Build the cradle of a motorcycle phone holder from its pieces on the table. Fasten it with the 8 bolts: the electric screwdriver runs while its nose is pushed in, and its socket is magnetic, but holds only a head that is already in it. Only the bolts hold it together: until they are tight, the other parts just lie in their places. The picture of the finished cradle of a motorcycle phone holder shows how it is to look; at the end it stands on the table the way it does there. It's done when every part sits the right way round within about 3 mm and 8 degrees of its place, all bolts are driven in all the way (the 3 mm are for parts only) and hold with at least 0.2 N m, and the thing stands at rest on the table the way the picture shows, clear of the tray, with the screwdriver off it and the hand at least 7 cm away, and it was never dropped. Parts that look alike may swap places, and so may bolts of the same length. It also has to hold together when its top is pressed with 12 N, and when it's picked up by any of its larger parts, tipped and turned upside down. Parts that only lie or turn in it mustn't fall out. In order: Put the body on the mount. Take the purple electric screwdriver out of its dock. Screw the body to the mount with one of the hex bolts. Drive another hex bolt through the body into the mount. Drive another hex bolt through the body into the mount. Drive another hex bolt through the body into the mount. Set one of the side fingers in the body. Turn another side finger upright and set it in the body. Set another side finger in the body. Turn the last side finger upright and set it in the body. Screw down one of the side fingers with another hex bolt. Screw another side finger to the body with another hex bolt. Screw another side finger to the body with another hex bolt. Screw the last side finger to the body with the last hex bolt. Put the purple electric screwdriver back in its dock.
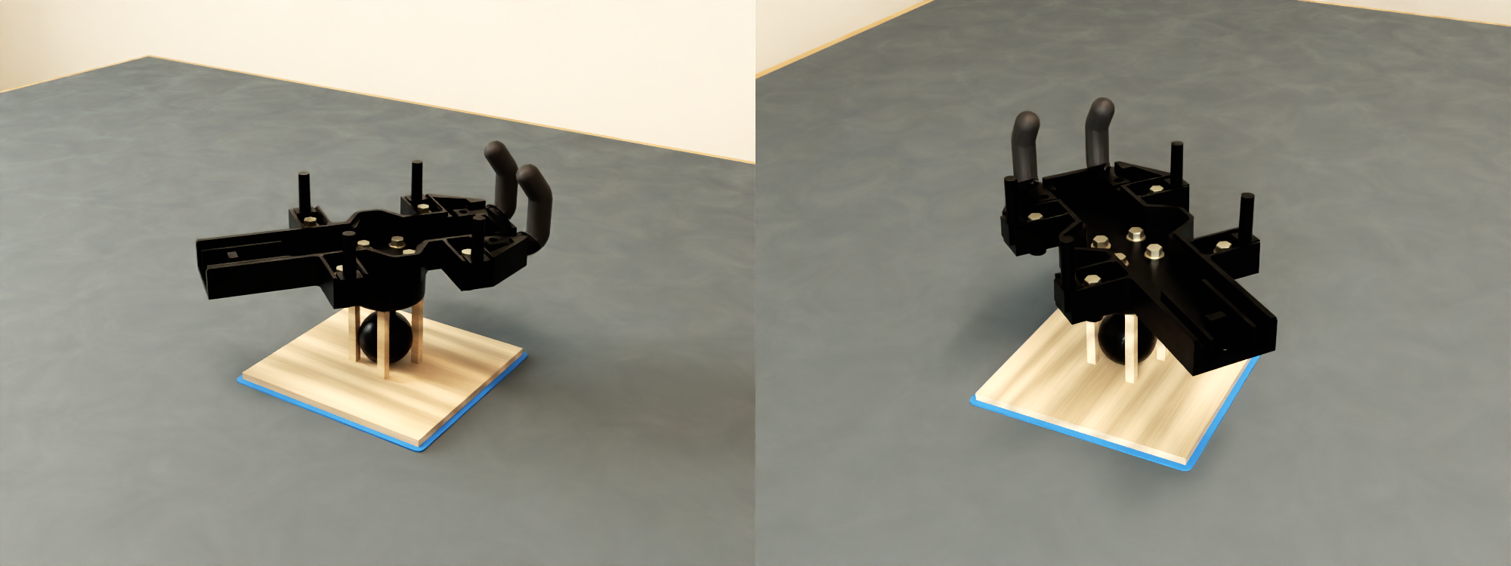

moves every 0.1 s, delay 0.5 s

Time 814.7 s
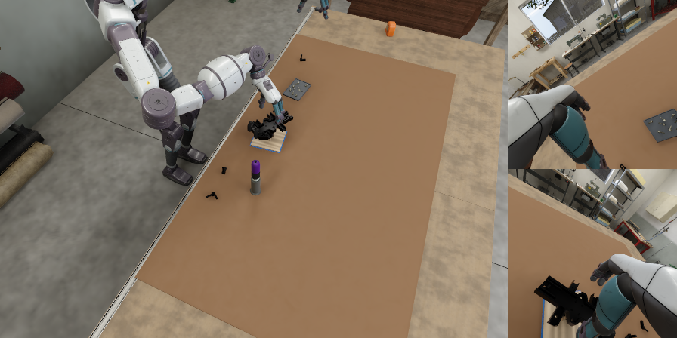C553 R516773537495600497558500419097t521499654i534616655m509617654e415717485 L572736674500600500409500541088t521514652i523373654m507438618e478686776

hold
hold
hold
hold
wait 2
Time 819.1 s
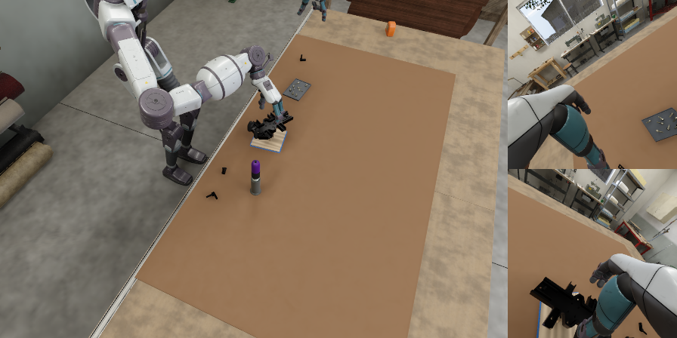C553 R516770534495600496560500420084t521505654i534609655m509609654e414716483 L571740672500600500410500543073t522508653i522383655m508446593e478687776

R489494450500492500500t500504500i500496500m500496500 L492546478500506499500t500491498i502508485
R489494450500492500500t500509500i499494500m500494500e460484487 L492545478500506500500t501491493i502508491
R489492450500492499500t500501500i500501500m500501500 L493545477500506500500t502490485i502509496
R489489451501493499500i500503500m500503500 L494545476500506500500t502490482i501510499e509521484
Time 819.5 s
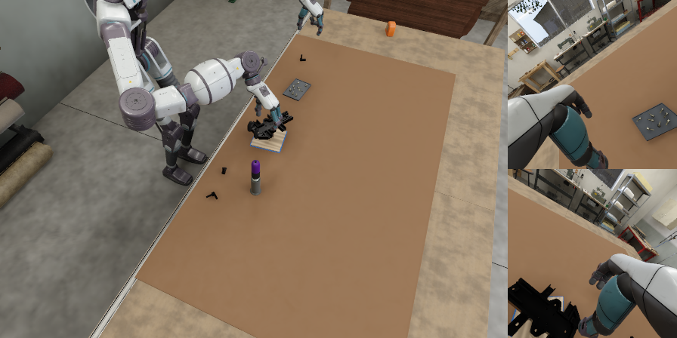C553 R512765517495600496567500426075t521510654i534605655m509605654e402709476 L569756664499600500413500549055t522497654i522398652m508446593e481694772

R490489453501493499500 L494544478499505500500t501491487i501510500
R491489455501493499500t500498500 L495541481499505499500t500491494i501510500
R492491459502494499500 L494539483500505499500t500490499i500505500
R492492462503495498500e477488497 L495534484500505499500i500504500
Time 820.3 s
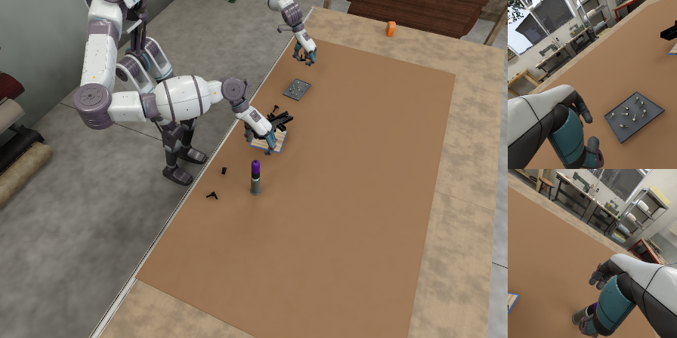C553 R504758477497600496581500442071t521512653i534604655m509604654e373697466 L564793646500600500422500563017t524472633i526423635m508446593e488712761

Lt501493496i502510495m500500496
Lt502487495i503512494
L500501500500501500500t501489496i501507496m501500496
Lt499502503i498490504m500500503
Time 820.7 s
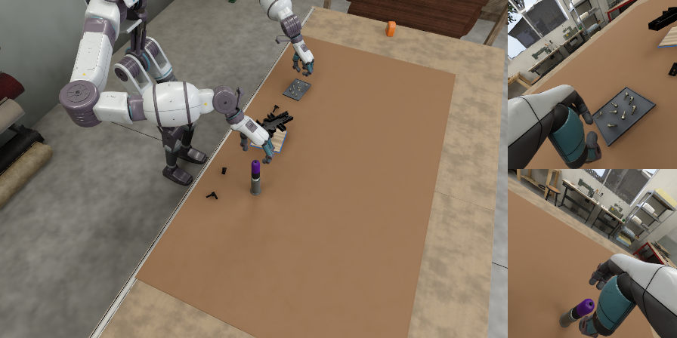C553 R501755465499600499585501447072t521512653i534604655m509604654e365693465 L563804640500600500426500567007t524462634i527425635m508446592e489719755

R500500500 L500500500m500500505
Li498491504m500500504
Lm500500502
hold
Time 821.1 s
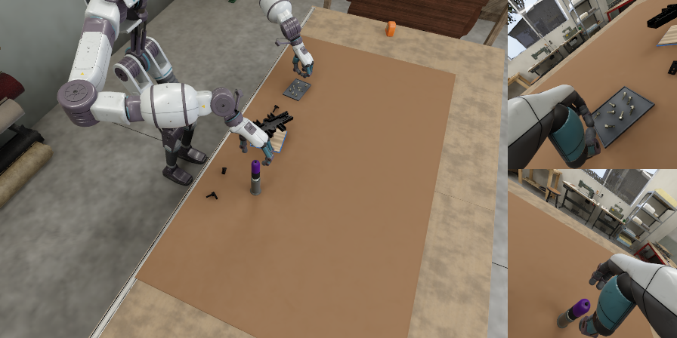C553 R501754463500600500585500448072t521512653i534604655m509604654e363693465 L563805640500600500426500567000t525455629i529436630m508446589e489721754

hold
hold
hold
hold
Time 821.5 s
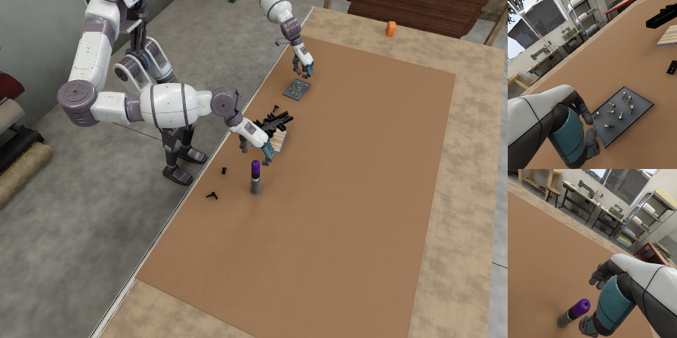C553 R501754463500600500585500448072t521512653i534604655m509604654e363693465 L563805639500600500426500568002t524458633i527425635m509446593e489720754

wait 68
Lt500498500i500501500
R500501500499500499500 L499502499500499500500m500500499
R499502500497499497500 L497503497500498500500t500496499i500503499m500500497
R498504500494500494500 L493505493500496500500t501494498i501505498m500501496
R498506500492500491500t500502500i500499500m500499500 L490506489499495500500i501505498m500500496
R498513500492500491500t500505500i500495500m500495500 L489509487500494500500t500502501i500499501m500499503
R498518500493500491500t500505500 L490510488500494499500m500500503
R499526500495500493500t500501500i500499500m499500500 L492511490500495499500m500500503
R499532499497500496500t500506500i500498500m500498500 L496511494m500500501e501507495
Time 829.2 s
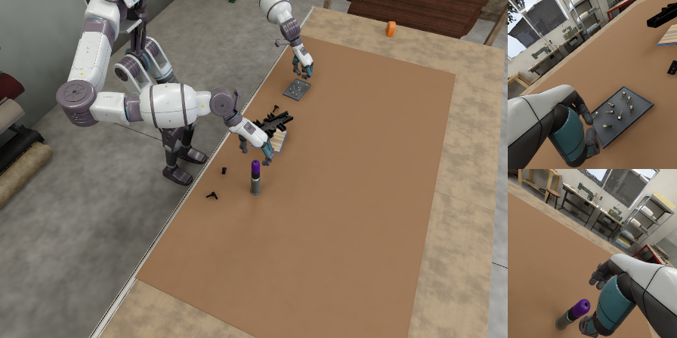C553 R501755463501600498585498448072t521512653i534604655m509604654e362693465 L562806639500600500425500566000t524456633i527426635m509446592e489721754

R499536500498500498500t500512499i500495500m500494499e502510502 L499510497500499500500
R499537500t501518498i499491499m500491498 L500510499
R500533501t502523495i499487498m499487497 L501506500
R500530501t502525494i499485498m499486497 L499506501
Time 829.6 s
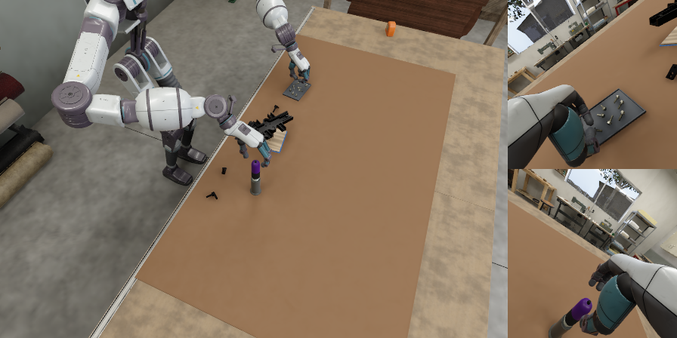C553 R501760463515598487584481449063t521516653i534600655m509600654e357695466 L557810634500600499420500560000t524456633i527428635m509446592e489726751

R500523500i500488498m500488498
R500519499t498486504i501503502m501503503 L500502500
R501524498t498482504i501504501m501504503
R502523498t498480504i500504501m501504503 Lt500501501
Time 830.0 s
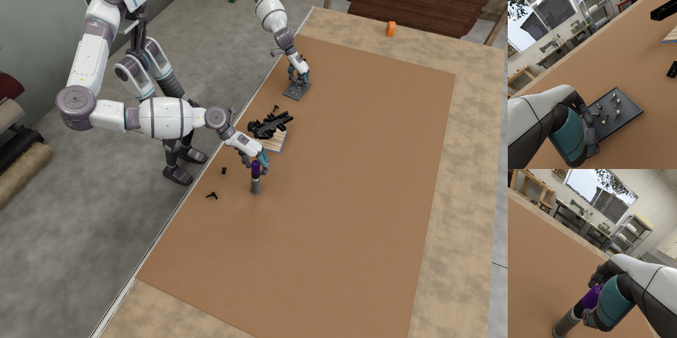C553 R501773463517597484583477449047t522527652i533595654m509595653e357699467 L557813633500600499419501558000t524456633i527427635m509446593e489728749

R502509499t500494501m500502501
R500503501t501505500i500499500m500499500
Rt501508499m500497499
Rt501514498i499494499m500493498 Li499499501
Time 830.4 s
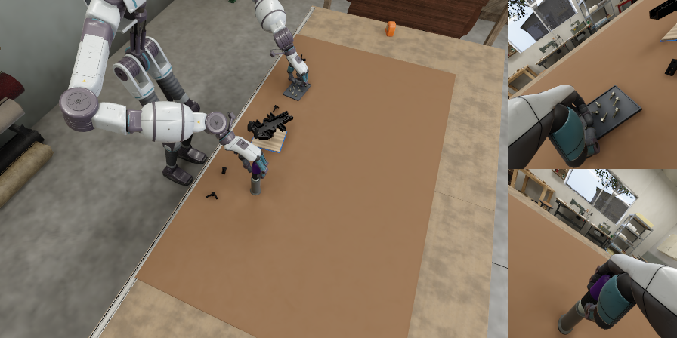C553 R500782463517597484583477449034t522534652i534588654m509589654e358703468 L557814633500600499419501558000t524456632i527427635m509446593e488729749

R500503499t501519496i499491498m499490497 Lt499503502
Rt502520495i499490498m499490497
Rt501512496i500496499m500495498
Rt501511497i500497500m500496499
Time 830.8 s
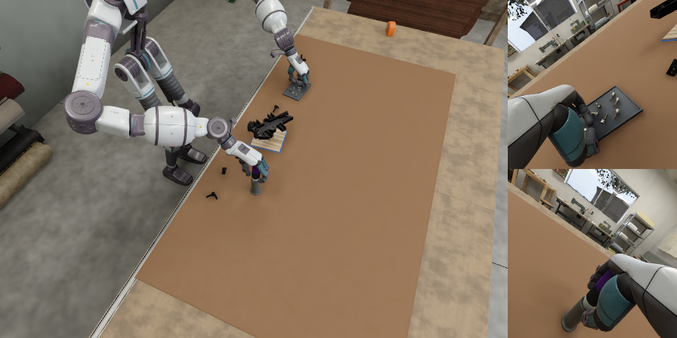C553 R501786463517597484583477450045t521525654i534590655m509591655e359706468 L557814633500600499419501558000t524455633i527427635m509446593e489729749

Rt501516496i499494499m500493498
Rt501519495i499492499m500492498
Rt502524493i499490498m500490497 Lt500503501i500499500
Rt502524492
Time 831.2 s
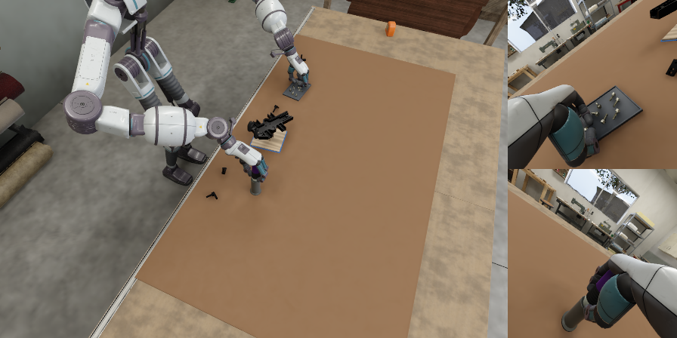C553 R501786463517597484583477450027t522536652i533583653m509583653e359706468 L557814633500600499419501558000t524456633i527427635m509446593e489729749

Rt502524492m499490497
Lt500504502
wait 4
Lt499504502
Li500501500
Lt499502501
Lt500501500
Lt500497499i500502499m500500499
Lt501494498i501505498m500500497
Lt501491496i501508496m500501496
L500501500t501492497i501508497m500500496
Lm500500496
Lt501494498m500500496
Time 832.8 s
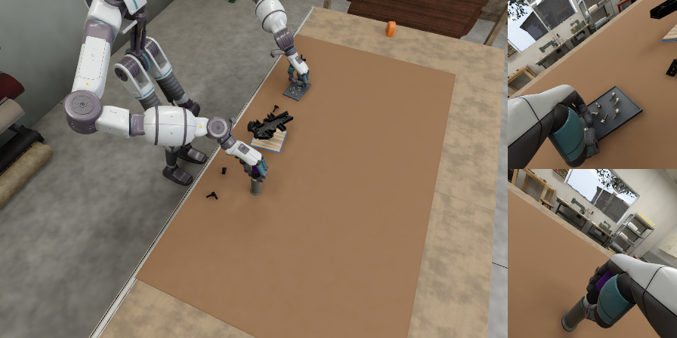C553 R501786463517597484583477450025t522537652i534582654m508582653e359706468 L557814633500600499419500558000t524456633i527427635m509446593e489729749

Rt501524492 Lt501493497i501507497m500500496
Lm500500496
Lt501492497m500500496
L500500500m500500496
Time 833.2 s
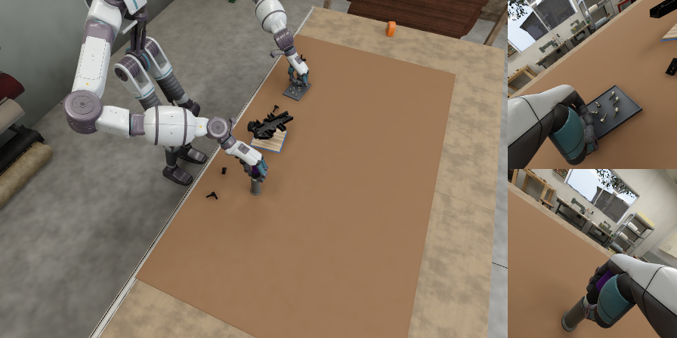C553 R501786463517597484583477450025t522537652i534582654m508582653e359706468 L557815633500600499419501558000t525451631i528432633m509447589e488729749

L500497500m500499497
L501493500
L501488499m500498499
L500490499
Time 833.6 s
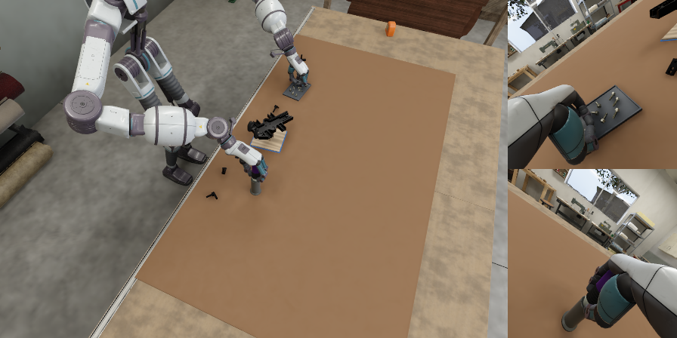C553 R501786463517597484583477450025t522537652i534582654m508582653e359706468 L557815633500600499419501558000t525451632i528432634m509446583e488729749

hold
Ri498490497
hold
Lt501493496
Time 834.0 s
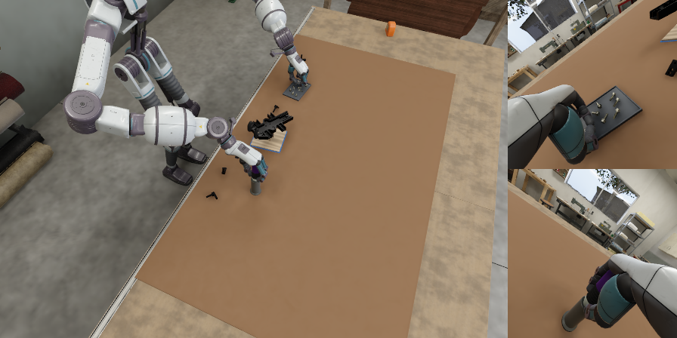C553 R501786463517597484583477450025t522537652i534582654m508582653e359706468 L557813633500600499419501558000t525450632i527432635m509445579e488728750

hold
hold
hold
hold
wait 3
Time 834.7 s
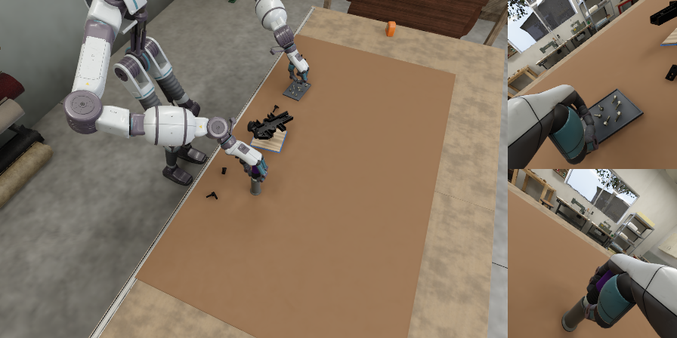C553 R501786463517597484583477450025t521537652i533582654m509582653e359706468 L557811633500600499419501558000t525450632i527432635m509444579e489727750

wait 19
Rm501491497
hold
hold
hold
hold
hold
hold
hold
hold
hold
hold
hold
hold
R500501499 L501498499501501499500
R500499499 L500495499502502498500
R500493499 L499488497503505496500
R500486499 L498480495505508494500
R500475500e497487497 L496472490507510492500
R499468500 L493467485509512490500
R499462500 L491464478509514489500
R500458500 L491462472509514489500
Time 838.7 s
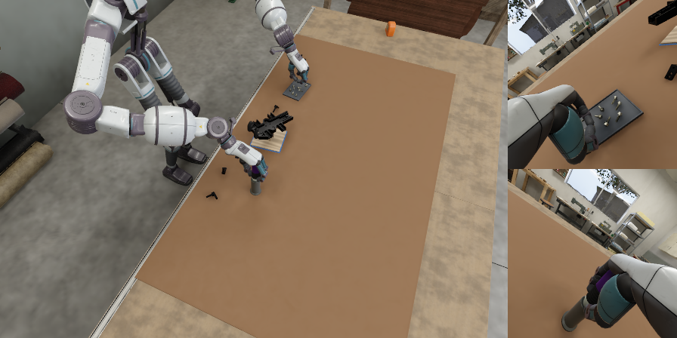C553 R501786463517597485583477449025t522537652i533582654m509583653e359706468 L557809633502600501420501560000t525450632i527432635m509444579e489727750

R503455504 L490462468509514489500e518495480
R505457511501499501500 L489463467509513489500
R508462521 L489465468510513489500
R512464530501498501500e514492498 L488466467509514488500
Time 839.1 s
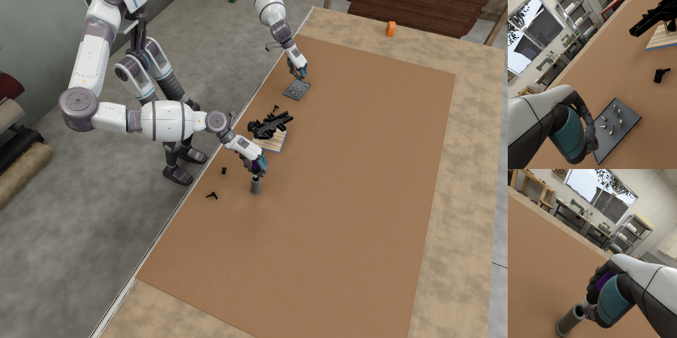C553 R501776463517597484583477450025t521537652i533582654m509583654e358701467 L556797628516598510431504572000t525450632i527432635m509444579e491724749

R515469537502498501500 L488472466508514486500
R517471540502498501500 L487480463507514484500e513503473
R518474543502498501500 L486489459505514481500
R518475545502498501500 L485496456503515477500
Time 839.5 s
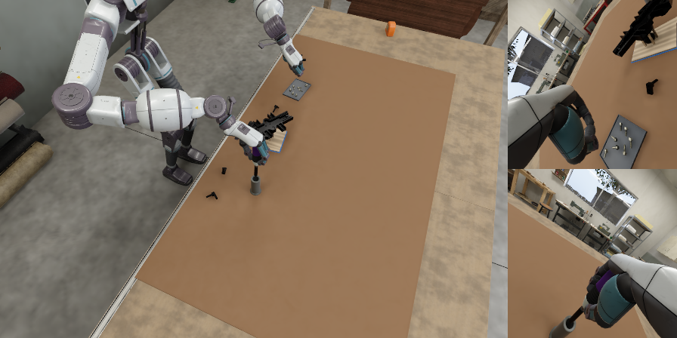C553 R502759466517597485584478450025t521537652i533582654m509583654e357696466 L552781616534593517446504584000t525450632i527432635m509444579e498722742

R518481547502498502500 L483504457503515475500e502522473
R519483547502498501500e536502503 L483504459502515474500
R519484547502498501500 L486499466502516474500
R519485548501498501500 L490494475502516474500
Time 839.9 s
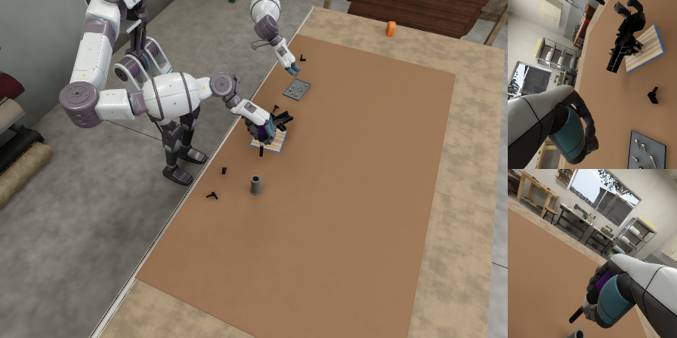C553 R507748479516598487585480451025t521537652i533582654m509583654e364695466 L549771603553583519463503593000t525450632i528432635m509444579e504723732

R519486549502497501500e541502509 L494489485501515475500
R519487549502497501500m499490496 L497487494501513478500
R519486548502498501500 L499487500501511483500
R519487549502498501500e544500514 L499490501501508488500
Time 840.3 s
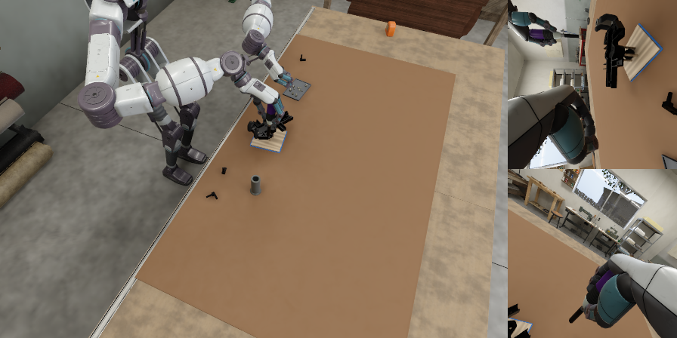C553 R514739498515598491587482453025t521537652i533582654m509583654e377696467 L544770585580559508485507599000t524450632i528432635m509444579e506730720

R520487548502498501500 L500495501500504493500
R520487547501497501500
R519488547502497502500e543498519 L501500501500501500500
R520487547502498501500 L500500501
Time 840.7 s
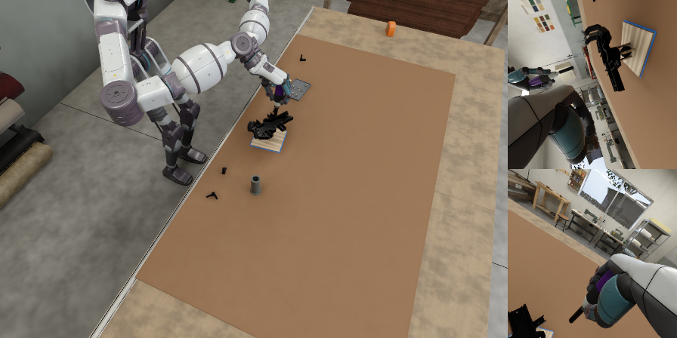C553 R523733520514599494589485456025t521537652i533582654m509583654e393697470 L541763576596526490509505599000t524450632i528432635m509444579e504733719

R521486547502498501500e542495523
R520488548502498501500
R518490543501498501500
R515497538501498501500e529499521
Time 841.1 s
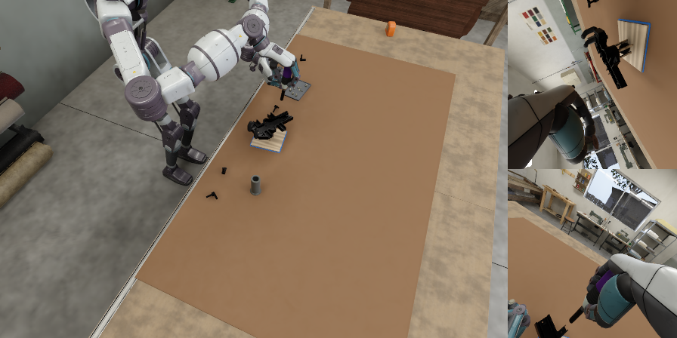C553 R531728540512599497590487459025t521537652i533582654m509583654e411698476 L541761576597518485515504599000t524450632i528432635m509444579e503732722

R511502528502498500500t503524492
R507505518502498500500
R503509508
R501508503501499500500
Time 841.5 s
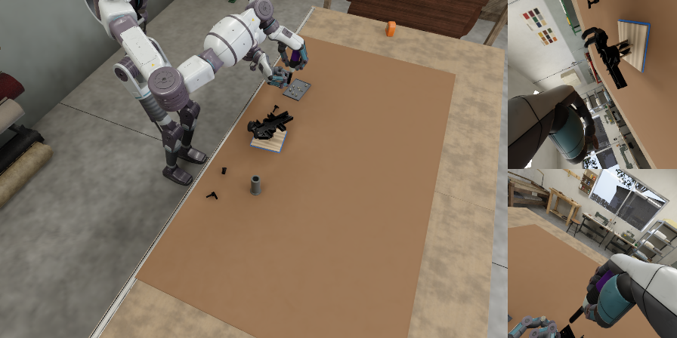C553 R539723559511599500591490461025t521537652i533582654m509583654e429696486 L541761576597518484515503599000t524450632i528432635m509444579e503732723

R500505500t502524492
hold
hold
R499499500
